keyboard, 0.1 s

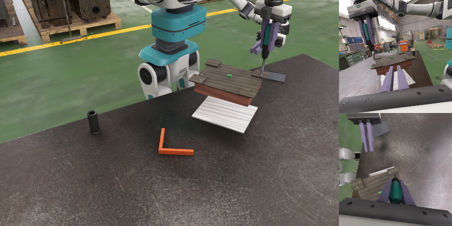R 379 479 1090, 6 100 4, 57 -1 -82, 27. L 392 582 1276, -69 14 -71, -72 0 69, 13. Base. Camera 802, 0 59 81, 100 0 0

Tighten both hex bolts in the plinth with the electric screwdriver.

R> e6 x27
